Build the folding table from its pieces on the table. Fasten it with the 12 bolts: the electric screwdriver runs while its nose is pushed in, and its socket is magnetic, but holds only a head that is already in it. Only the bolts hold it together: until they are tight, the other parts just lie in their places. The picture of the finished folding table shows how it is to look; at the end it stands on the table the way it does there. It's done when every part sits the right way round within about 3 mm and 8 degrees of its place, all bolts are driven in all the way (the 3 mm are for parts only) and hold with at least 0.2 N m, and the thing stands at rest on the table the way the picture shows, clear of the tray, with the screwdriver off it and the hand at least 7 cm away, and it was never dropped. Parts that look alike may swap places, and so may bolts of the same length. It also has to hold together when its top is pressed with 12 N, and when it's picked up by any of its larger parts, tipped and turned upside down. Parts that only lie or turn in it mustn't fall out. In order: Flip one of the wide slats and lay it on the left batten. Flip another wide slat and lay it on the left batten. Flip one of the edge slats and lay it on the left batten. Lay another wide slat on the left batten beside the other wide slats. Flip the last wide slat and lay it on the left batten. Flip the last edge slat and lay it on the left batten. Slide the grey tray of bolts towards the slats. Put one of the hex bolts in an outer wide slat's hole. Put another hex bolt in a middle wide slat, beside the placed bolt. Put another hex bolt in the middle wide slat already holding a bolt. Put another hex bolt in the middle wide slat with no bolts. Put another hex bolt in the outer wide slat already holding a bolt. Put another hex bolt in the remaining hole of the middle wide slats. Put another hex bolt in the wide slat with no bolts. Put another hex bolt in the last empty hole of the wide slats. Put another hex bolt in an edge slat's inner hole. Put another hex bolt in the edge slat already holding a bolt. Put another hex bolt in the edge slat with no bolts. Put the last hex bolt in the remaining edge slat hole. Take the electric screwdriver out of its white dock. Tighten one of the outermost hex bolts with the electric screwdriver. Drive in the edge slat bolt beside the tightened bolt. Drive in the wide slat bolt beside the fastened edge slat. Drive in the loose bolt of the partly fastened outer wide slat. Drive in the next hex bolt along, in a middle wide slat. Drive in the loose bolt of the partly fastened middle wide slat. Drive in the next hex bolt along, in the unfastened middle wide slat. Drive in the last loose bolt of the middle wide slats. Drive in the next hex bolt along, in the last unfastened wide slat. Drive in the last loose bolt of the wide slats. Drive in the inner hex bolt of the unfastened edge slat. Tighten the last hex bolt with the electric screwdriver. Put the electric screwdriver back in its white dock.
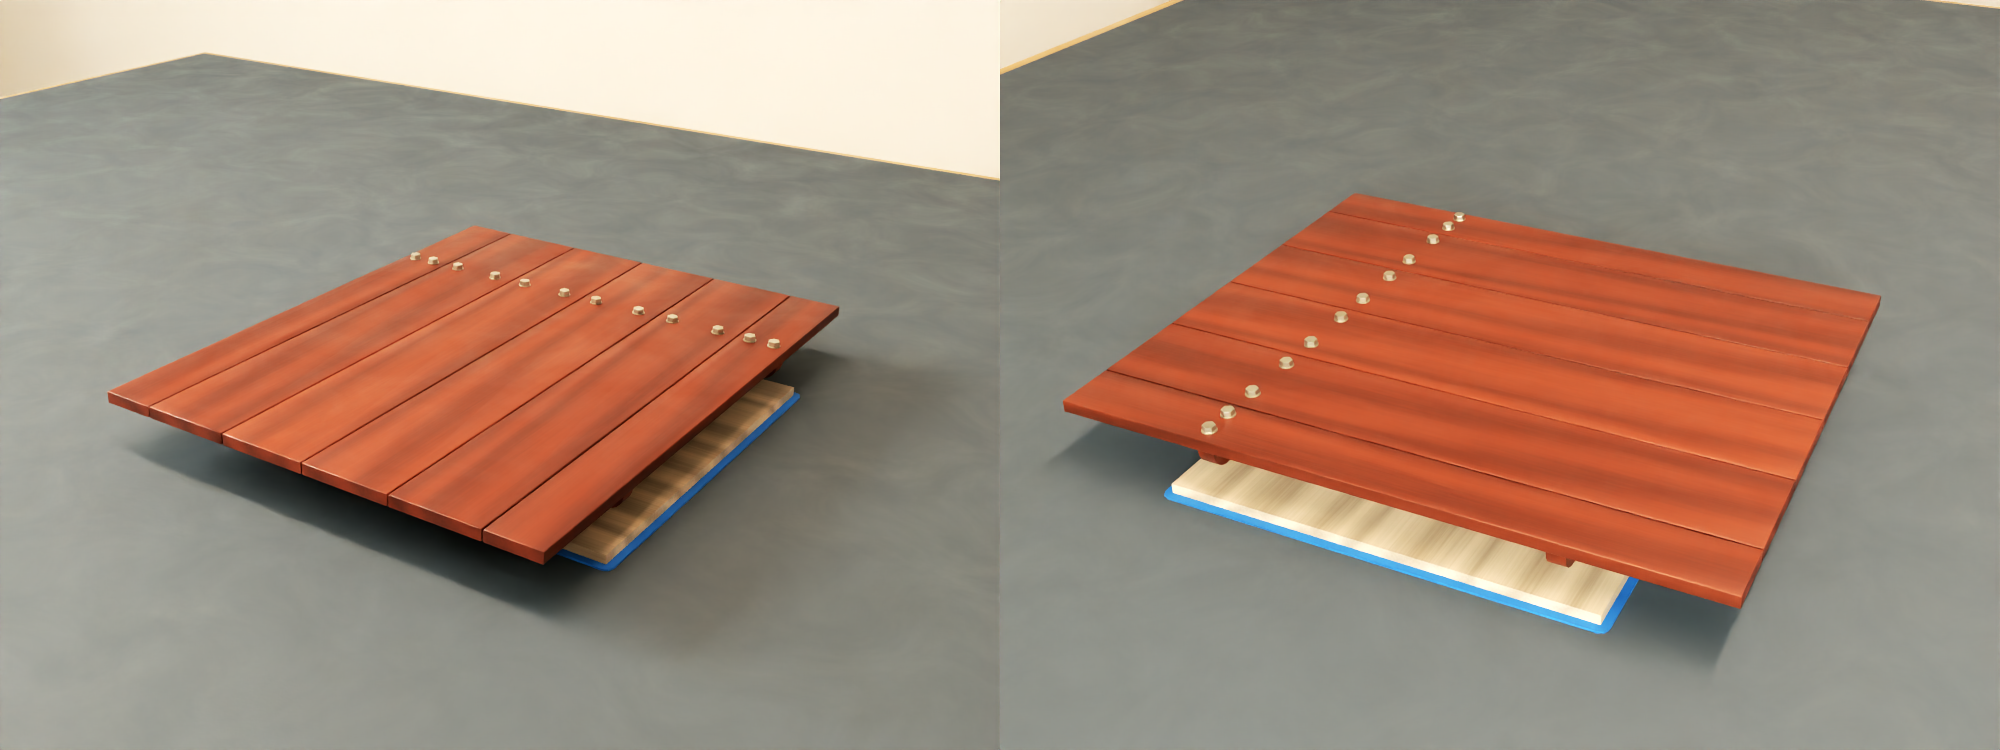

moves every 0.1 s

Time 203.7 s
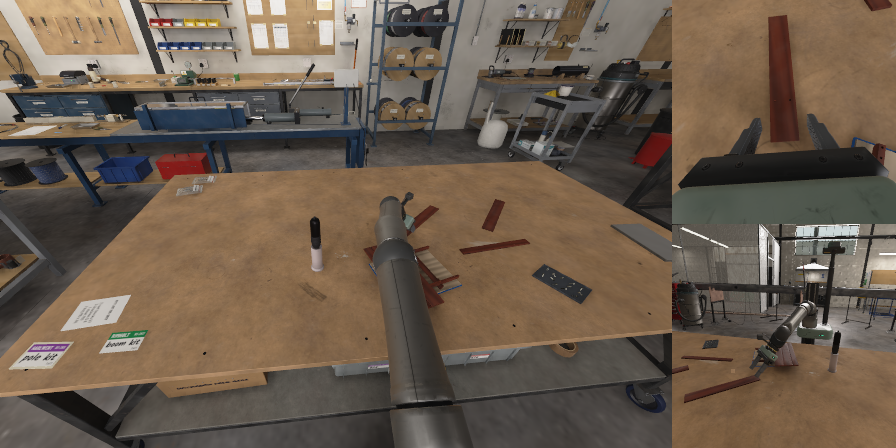C536 R574662467547574548570502428065e533603353

R499519500
R500512500
R500506500
hold
hold
R500500500
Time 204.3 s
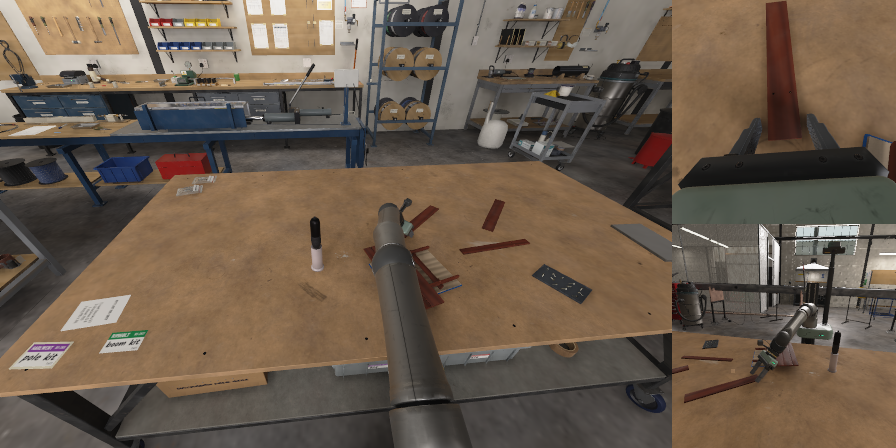C536 R574668467547574548570502428065e533606353

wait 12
R500500500500500500460
R500500500500500500460
R500500500500500500460
R500500500500500500490
R496498500500500500490
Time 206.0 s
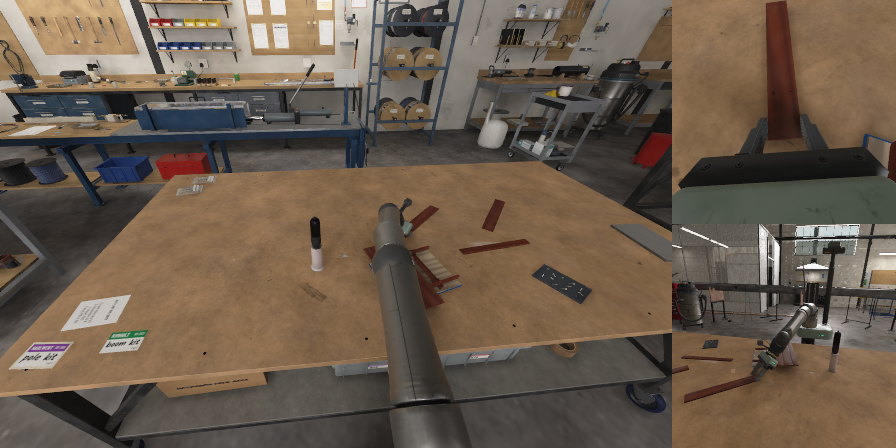C536 R574668467547574548570502428047e533606353

R490494499500499500490
R480492497500496500500
R469495495500494500500
R461498494500493500500
R459500494499493499500
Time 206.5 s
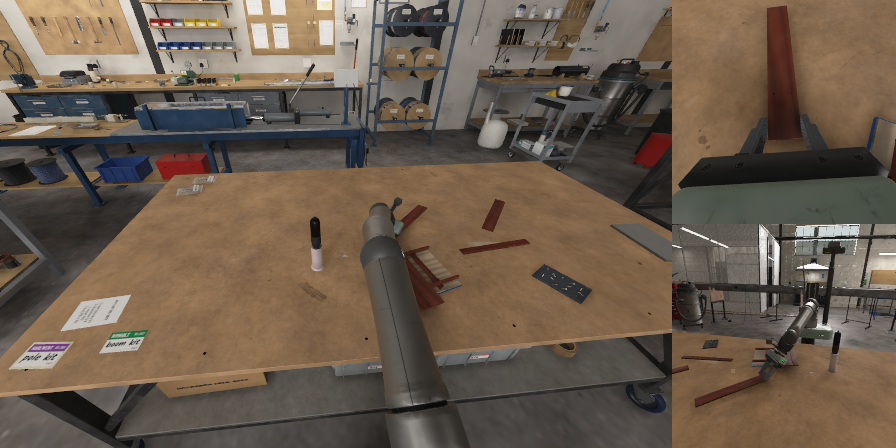C536 R561665465543574551575502434047e524597351

R459500493499493500500
R458501491500493500500
R459500488500492500500
R459501486500491500500
R460500483500491500500
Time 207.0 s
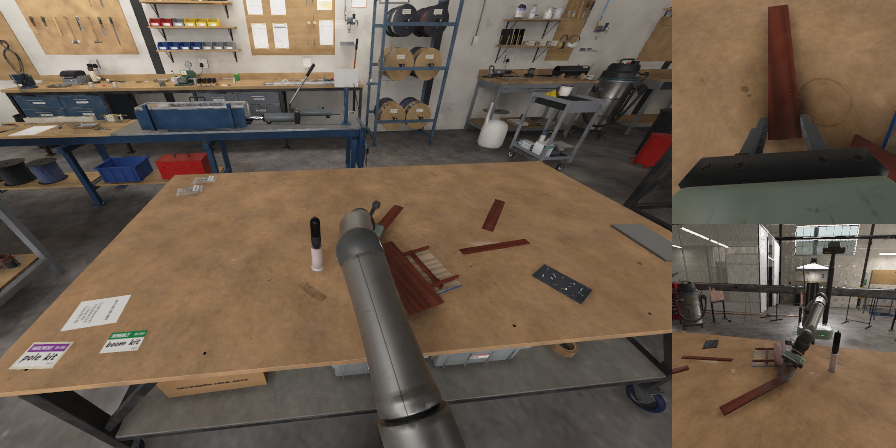C536 R538666459535574557584502446047e511587346

R461499481500491500500
R464499479500490500500
R468500477499489500500
R471500473499489500500
R473500470499489501500
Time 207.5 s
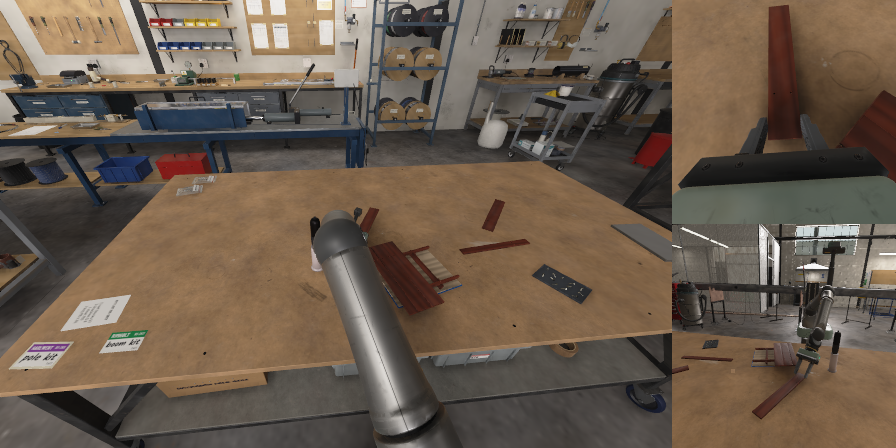C536 R521666448525574562592501461047e501575337

R477501467500488501500
R483501464500488500500
R488501464500489500500
R492501466499489500500
R495504473499492500500
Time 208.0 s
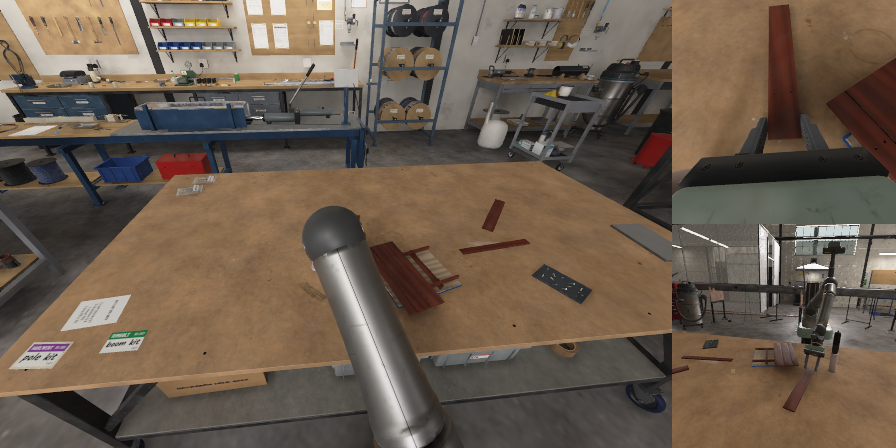C536 R511666427509574566599502485047e500562327

R498507483500496500500
R499508493500498500517
hold
hold
hold
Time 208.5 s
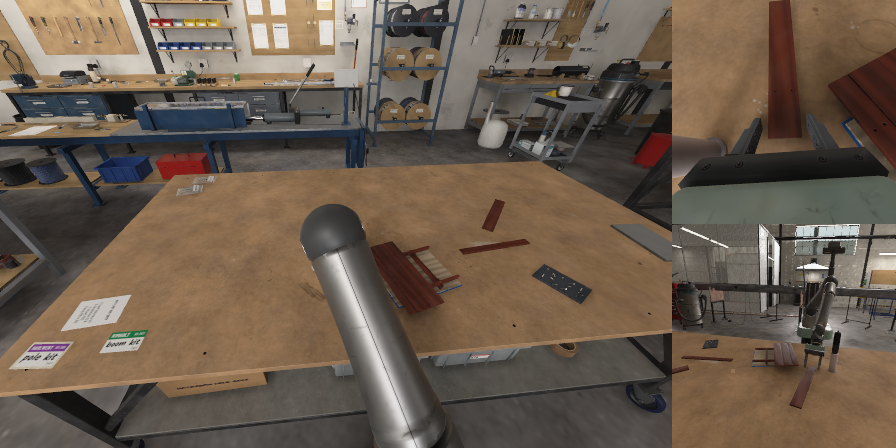C536 R510668423506574567599502489064e499561326

hold
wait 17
R501494500
R501482501499500500500
R501478503494500500500
R501481505486501501500
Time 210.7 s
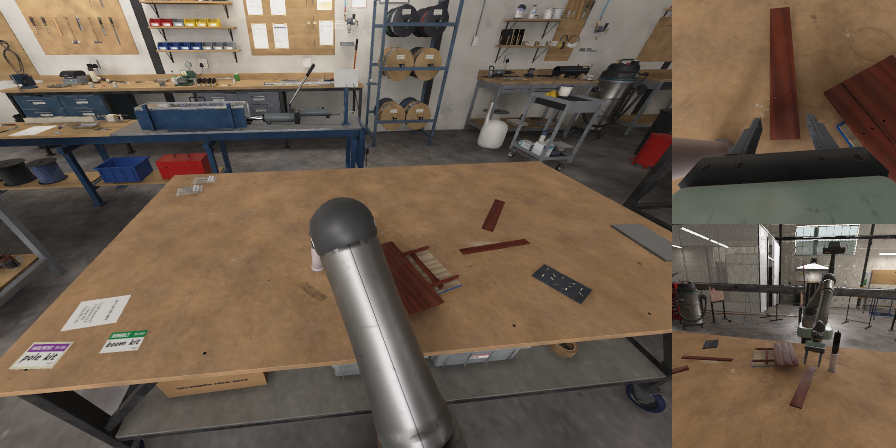C536 R511662423506577564599501489064e505557325

R501485508481501502500
R501489510476501502500
R500495511471501503500
R500497511470501504500
R500498509473501503500
